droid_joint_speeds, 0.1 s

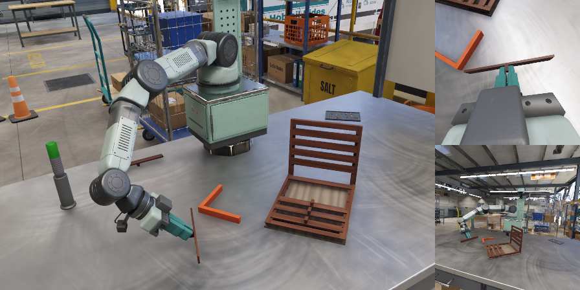R joints 64 87 36 46 1 76 -123, 455 -379 52, 23 67 -71, 94 -33 -1, 7. Camera 1164 -625 656, -80 40 -44, 47 88 -6

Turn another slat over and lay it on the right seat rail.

[0.01, -0.07, -0.02, 0.00, 0.03, 0.06, 0.13, 0.96]
